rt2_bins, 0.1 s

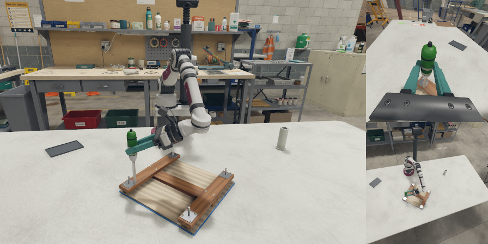R 436 -143 934, -16 -90 -41, -98 17 0, 31. Camera 1093 -66 1278, -92 13 -36, 13 99 2

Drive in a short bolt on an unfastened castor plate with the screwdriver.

0 128 128 128 128 128 128 255
